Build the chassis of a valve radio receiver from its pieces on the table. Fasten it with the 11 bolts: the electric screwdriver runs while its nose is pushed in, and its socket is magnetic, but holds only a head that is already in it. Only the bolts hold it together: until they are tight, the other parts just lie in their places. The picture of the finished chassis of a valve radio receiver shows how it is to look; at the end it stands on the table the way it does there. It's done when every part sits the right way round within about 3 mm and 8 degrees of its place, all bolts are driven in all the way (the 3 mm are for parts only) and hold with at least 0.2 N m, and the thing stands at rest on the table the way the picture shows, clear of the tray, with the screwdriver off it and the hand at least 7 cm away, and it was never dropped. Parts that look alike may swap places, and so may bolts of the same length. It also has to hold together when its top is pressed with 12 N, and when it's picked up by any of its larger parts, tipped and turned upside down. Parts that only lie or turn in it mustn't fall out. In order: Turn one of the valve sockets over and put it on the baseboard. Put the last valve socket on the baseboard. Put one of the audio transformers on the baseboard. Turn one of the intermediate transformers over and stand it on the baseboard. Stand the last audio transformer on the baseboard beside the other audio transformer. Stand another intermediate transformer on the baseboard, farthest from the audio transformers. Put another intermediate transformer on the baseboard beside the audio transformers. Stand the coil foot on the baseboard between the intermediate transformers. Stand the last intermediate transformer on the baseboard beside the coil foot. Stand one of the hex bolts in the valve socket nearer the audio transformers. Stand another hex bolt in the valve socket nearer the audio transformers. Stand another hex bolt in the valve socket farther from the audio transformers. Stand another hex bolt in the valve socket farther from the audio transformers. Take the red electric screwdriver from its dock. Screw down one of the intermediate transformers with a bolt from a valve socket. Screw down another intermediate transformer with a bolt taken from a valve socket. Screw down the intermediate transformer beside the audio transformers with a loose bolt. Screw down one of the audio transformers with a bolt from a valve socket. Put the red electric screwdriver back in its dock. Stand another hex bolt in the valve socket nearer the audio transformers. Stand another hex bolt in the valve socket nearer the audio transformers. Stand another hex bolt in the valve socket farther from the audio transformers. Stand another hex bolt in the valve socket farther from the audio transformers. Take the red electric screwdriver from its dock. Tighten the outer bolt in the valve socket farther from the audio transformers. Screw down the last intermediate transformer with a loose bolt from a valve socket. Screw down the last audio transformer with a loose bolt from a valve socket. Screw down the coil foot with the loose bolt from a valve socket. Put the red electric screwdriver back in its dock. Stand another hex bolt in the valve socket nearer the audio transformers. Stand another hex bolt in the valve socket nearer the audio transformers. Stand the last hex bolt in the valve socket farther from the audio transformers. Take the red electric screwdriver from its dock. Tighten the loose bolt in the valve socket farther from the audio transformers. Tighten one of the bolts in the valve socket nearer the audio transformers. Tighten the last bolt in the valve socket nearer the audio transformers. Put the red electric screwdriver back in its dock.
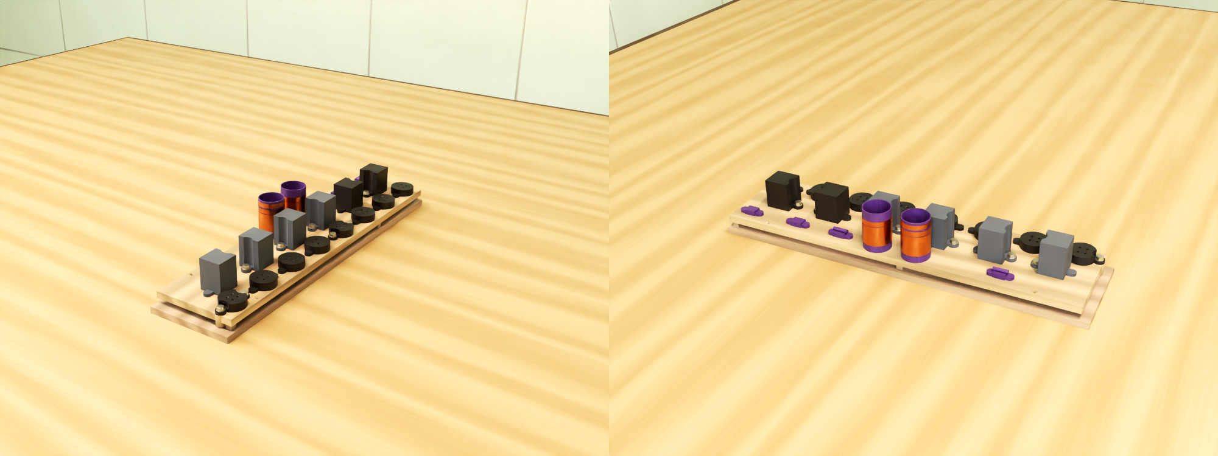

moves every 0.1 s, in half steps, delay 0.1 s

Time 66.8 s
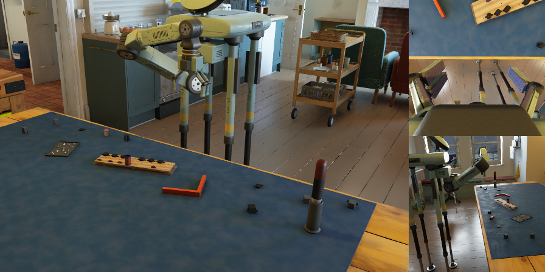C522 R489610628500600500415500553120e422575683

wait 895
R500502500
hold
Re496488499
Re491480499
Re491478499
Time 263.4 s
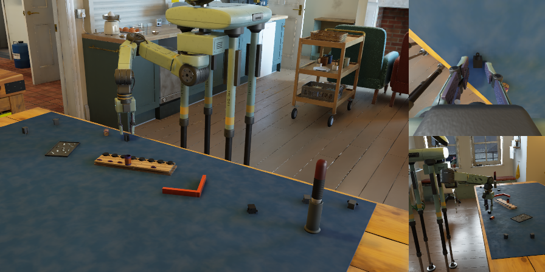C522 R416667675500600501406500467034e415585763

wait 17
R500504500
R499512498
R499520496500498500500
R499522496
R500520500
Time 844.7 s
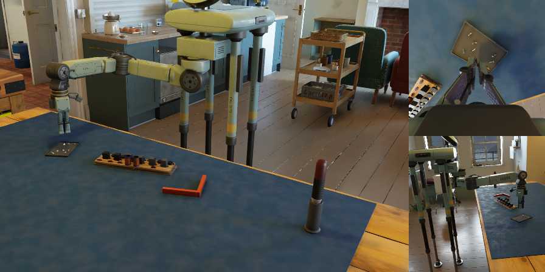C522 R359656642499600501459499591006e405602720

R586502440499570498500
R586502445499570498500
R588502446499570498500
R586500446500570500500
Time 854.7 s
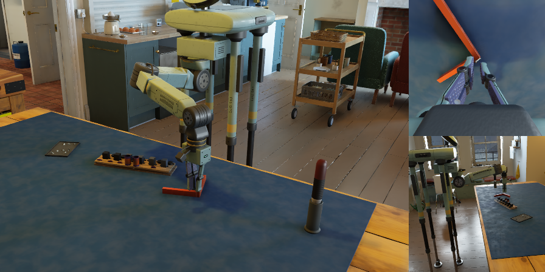C522 R497667549500600500579500439013e446593623

R508502498500410500500
R506502498500410500500
R506500500500410500500
R507498502500410500500
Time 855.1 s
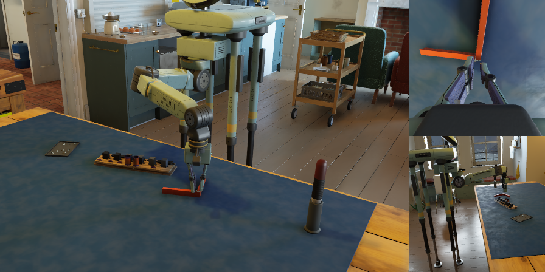C522 R499667549500600500600500502013e446596622

R507500504500408500500
R507500504500408500500
R506500505500410500500
R506500505500410500500
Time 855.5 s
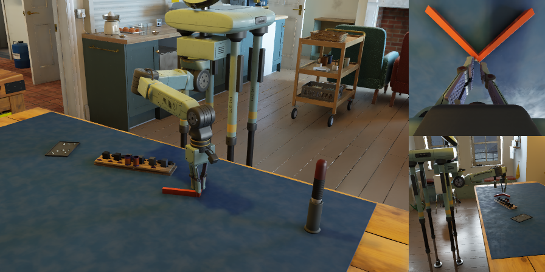C522 R500667550500600500576500566013e446598622

R504502505499414498500
R499502504497426490500
R497502503494444479500
R492502502490470461500
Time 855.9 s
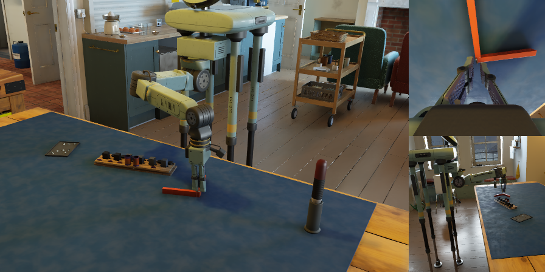C522 R501667551505600499525500597013e444601623

R492502502489492445500
R488504502489500436500
R488504502489500436500
R487504500489500436500
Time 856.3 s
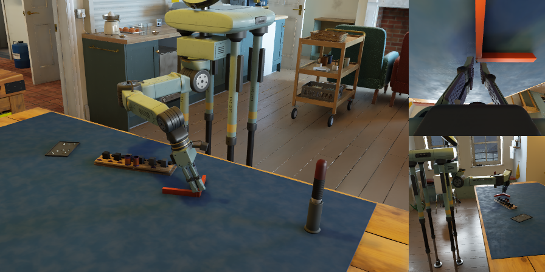C522 R498668551549587492517500599013e426619636

R487506500491502436500
R488508502491502438500
R490508503491500442500
R494506502493500456500
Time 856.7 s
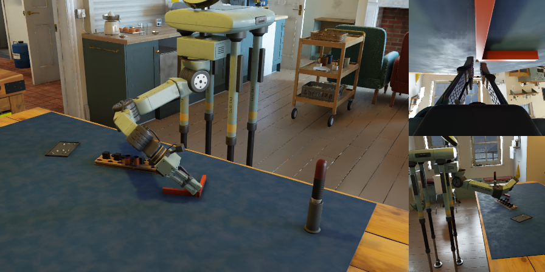C522 R496669551579560486517500599013e423637645

R496508501495500470500
R498504501498500486500
hold
hold
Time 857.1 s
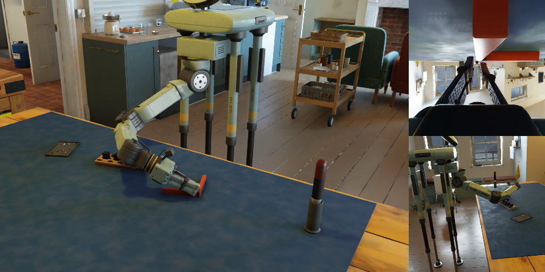C522 R495670552589544485517500599013e425649650

hold
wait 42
R502502499
R502506499
R500506500
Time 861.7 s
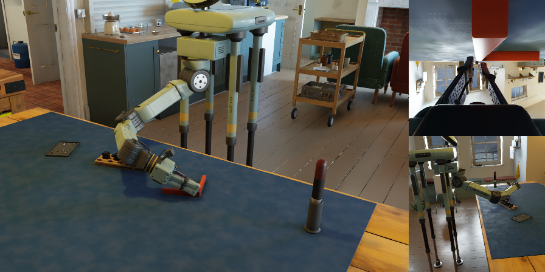C522 R495670552588544485517500599013e425649650

R500504500
R500502500500500500493
hold
hold
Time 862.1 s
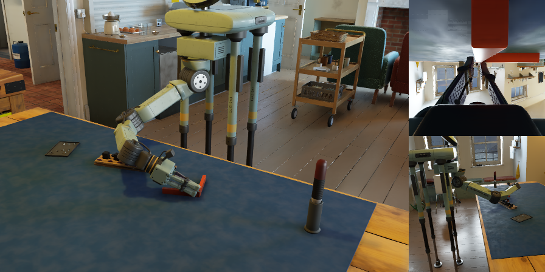C522 R495671552588544485517500599010e425650650

hold
hold
R500500500500500500497
hold
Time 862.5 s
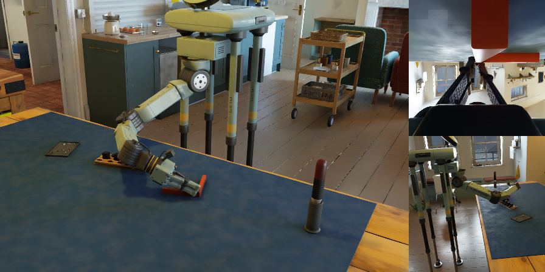C522 R495671552588544485517500599006e425650650

hold
hold
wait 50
R500492500
R499476498
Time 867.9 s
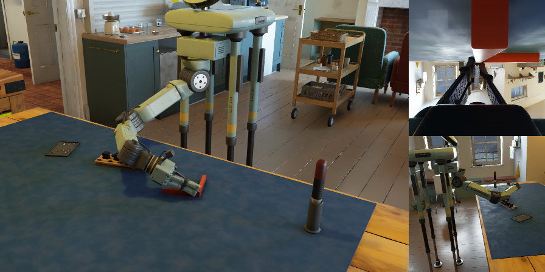C522 R495671552588544485517500599006e425650650

R498454501499500502500
R498432507494496506500
R489428520483490513500
R477456542465478529500
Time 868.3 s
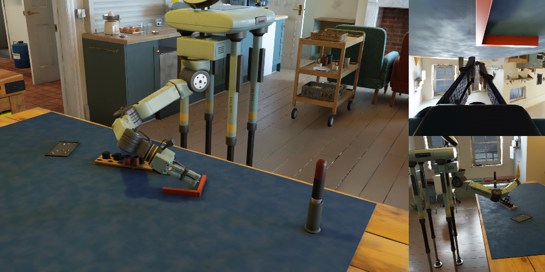C522 R495659553587547485515504599006e423645649

R466482561452468540500
R465494569450460542500
R463500572453456546500
R465502569456452547500
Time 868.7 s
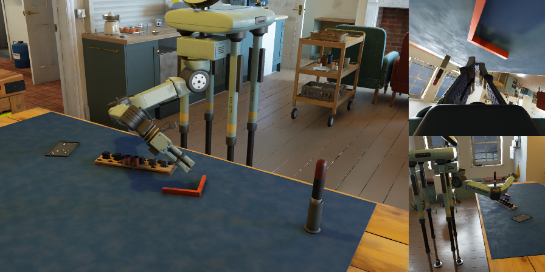C522 R488655566574566486485537591006e416638657

R466502567460450546500
R468504566465448542500
R468504566469444543500
R466502567472442544500
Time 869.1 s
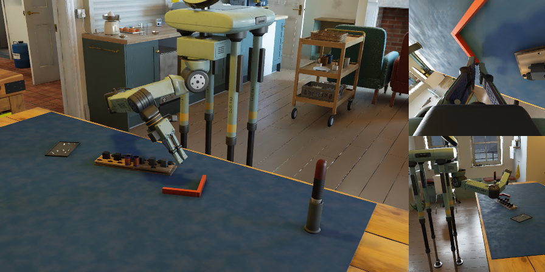C522 R481656581553584487439549563006e410631665

R468500566476440543500
R470500568480436544500
R472502565484436543500
R469502564488436541500
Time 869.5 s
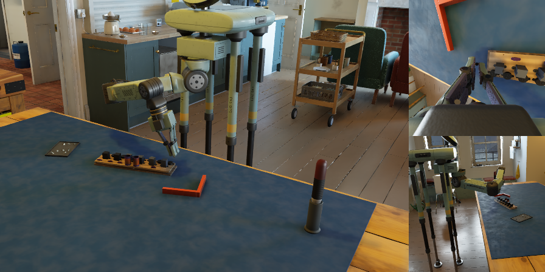C522 R474656595529595489406530518006e406623672

R469504557493442538500
R474512546497452532500
R482524531501464523500
R488536516502482512500
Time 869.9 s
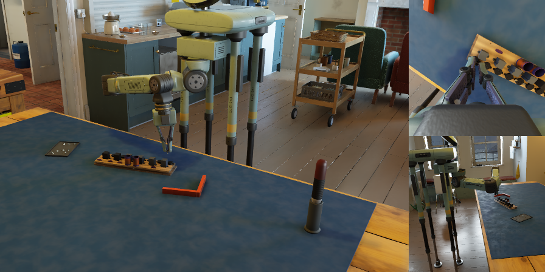C522 R468658607507599491403504478006e404616677

R494542506501494504500
R500538500
R502526499
R502512499
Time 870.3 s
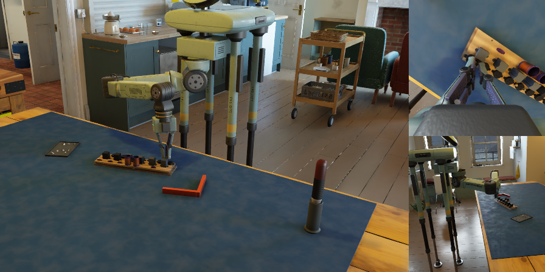C522 R467666608504600492404502473006e404619679

hold
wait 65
R500502500
R498506501
R499508502
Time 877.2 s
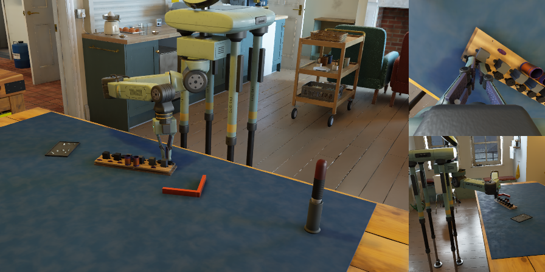C522 R467667608504600492404502473006e404620679

R501506502
R502504499
R502504499
hold
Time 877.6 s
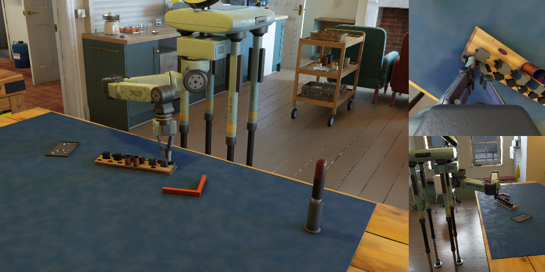C522 R467669608504600492404502473006e404620679

R501504502
hold
R500500500
hold
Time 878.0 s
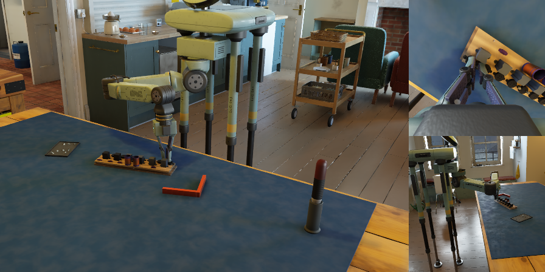C522 R467669608504600491404501473006e404620679

hold
hold
hold
hold
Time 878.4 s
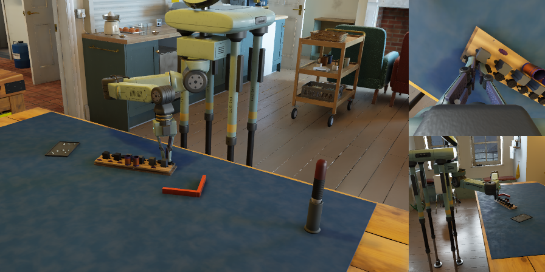C522 R467669608504600492404502473006e404620679

hold
hold
R501500502
R501498504
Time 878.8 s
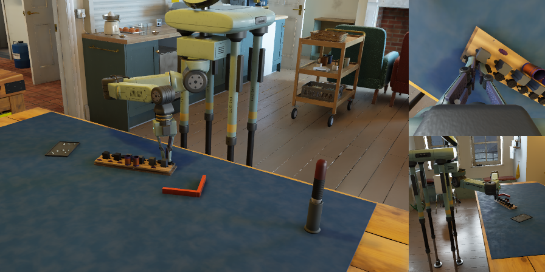C522 R467669608504600492404502473006e404620679

hold
hold
R500502500
hold
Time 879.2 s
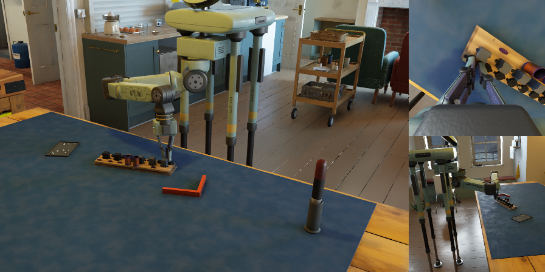C522 R467668609504600492404502473006e404620680

R502502499
R500504500
R500504500
hold
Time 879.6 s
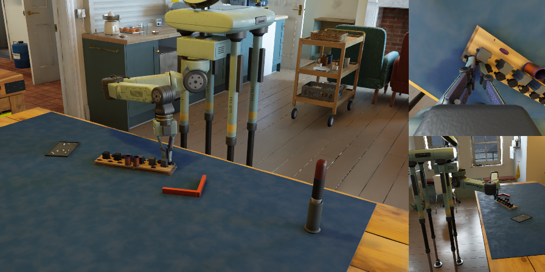C522 R467669609504600492404502473006e404620679

R500502500
R498502501
R499502502
R501502502
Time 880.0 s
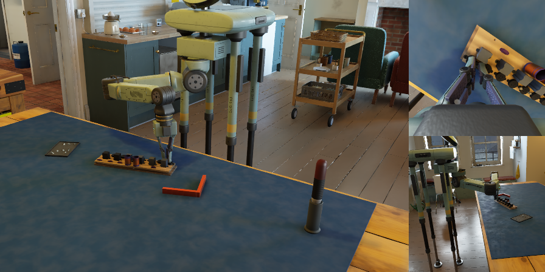C522 R467669609504600492404502473006e404620680

hold
hold
hold
hold
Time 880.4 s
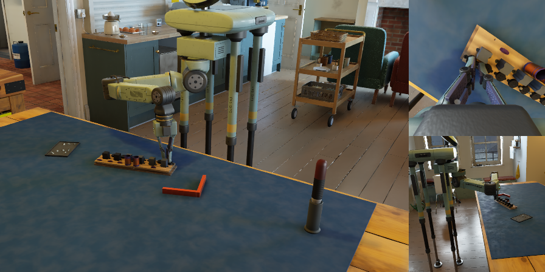C522 R467669609504600491404501473006e404620680

hold
hold
R500502500500500500503
hold
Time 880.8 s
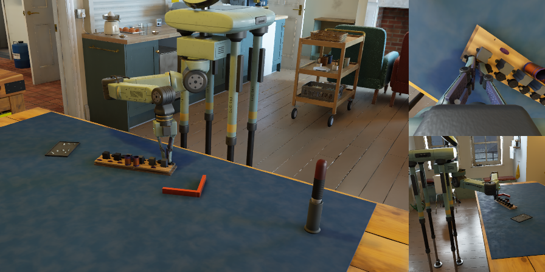C522 R467669609504600491404501473006e404620680

hold
R499502498
R499500498
R499492498
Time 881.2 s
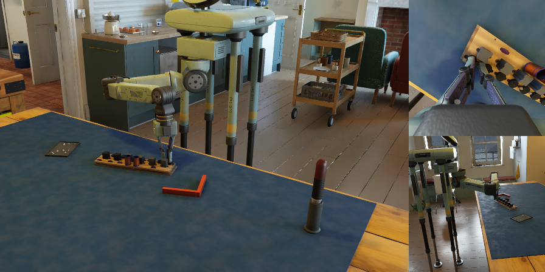C522 R467669609504600491404501473008e404620680

R499486498
R500484500
R500486500
hold
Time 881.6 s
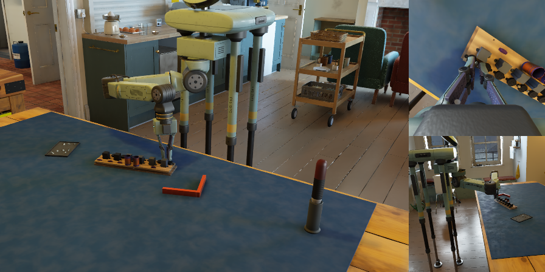C522 R467667608504600491404501473009e404619679

hold
hold
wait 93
R500498500
R498486501
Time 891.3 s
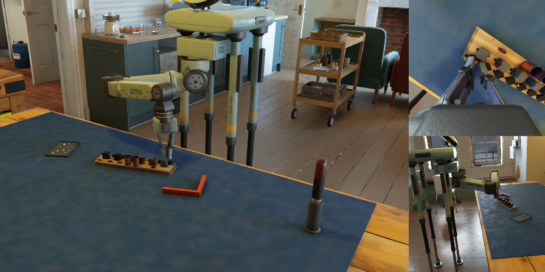C522 R467666608504600491404501473009e404619679

R497470503502500499503
R486456509502508499500
R469452514502518499500
R439466525502532501500
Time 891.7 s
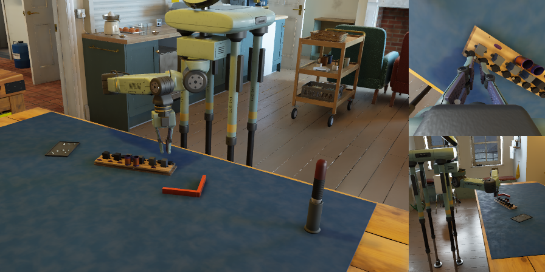C522 R465659610504600492403502477012e403615680

R416486534504546499500
R405496537504552499500
R402500536502552501500
R406500533502552501500e502474581
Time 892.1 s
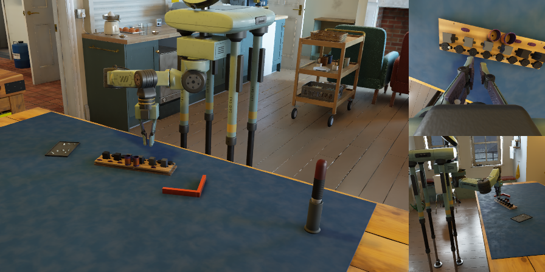C522 R446655617502600493401502511012e401613696

R406502533504554501500e506464575
R405502537502554501500
R407502539502552501500
R407498539502552501500
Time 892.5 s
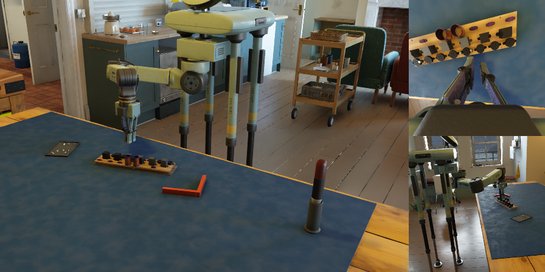C522 R426656625499600495413502549012e403609713

R409500538501552502500
R408502541501554502500
R408506541501554502500
R409504538501552504500
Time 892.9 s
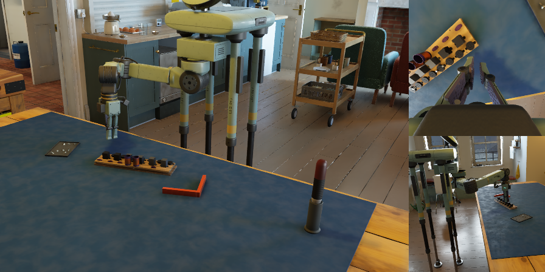C522 R406656634497600497440501580012e405608724

R407500537501552504500
R406498535499552502500
R406500535499552502500
R407502537499552504500
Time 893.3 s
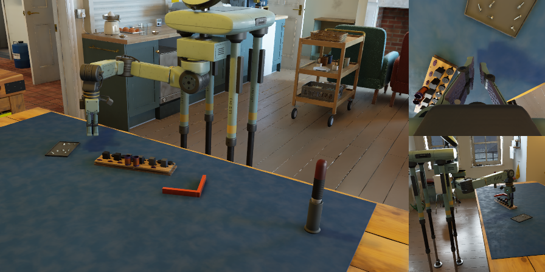C522 R385656642495600498476501597012e407607730

R407502539499552504500
R407500539497552505500
R409500536497552505500
R420504531499546504500
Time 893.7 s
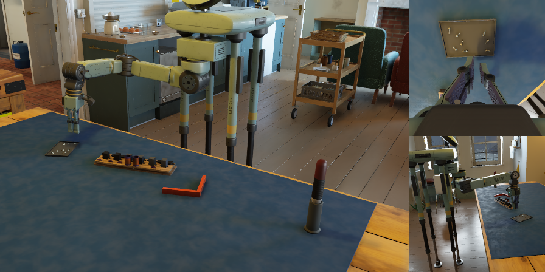C522 R362657651492600500520502598012e408606732

R430510525499540504500e495510489
R451522517497526505500
R471536509499516502500
R489546504
